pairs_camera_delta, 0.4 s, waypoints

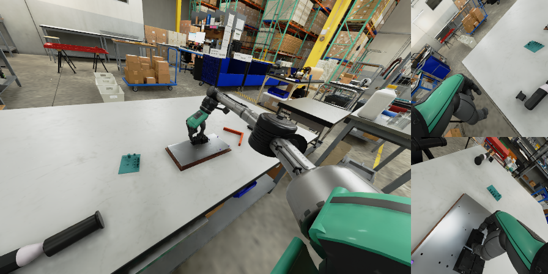R -46 6 669, -6 78 62, -82 32 -48, 13, tips 15 27 124, 16 66 125, 7 45 63, -11 43 56, -22 42 51. L -511 48 62, -16 82 55, 35 57 -74, 21, tips 15 -22 124, 15 -72 126, 6 -43 74, -10 -41 66, -22 -39 59. Base. Head -38 22. Camera 441, 16 -82 -55

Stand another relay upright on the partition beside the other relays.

R: position x=+0 y=+2 z=+1 rotation rx=+0.1 ry=+0.1 rz=+0.0 grip=-13 thumb thumb_x=+1 thumb_y=+16 thumb_z=-4 index index_x=+1 index_y=-15 index_z=-4 middle middle_x=+0 middle_y=+0 middle_z=+0 ring ring_x=+0 ring_y=+0 ring_z=+0 little little_x=+0 little_y=+0 little_z=+0 | L: position x=+0 y=+0 z=+1 rotation rx=-0.2 ry=+0.1 rz=+0.4 grip=+1 thumb thumb_x=+1 thumb_y=+0 thumb_z=+0 index index_x=+0 index_y=+0 index_z=+0 middle middle_x=+0 middle_y=+0 middle_z=+0 ring ring_x=+0 ring_y=+0 ring_z=-1 little little_x=+0 little_y=+0 little_z=+0 | base forward=+0 left=+0 turn_left=+0.0 | head pan=+0.8 tilt=+0.1
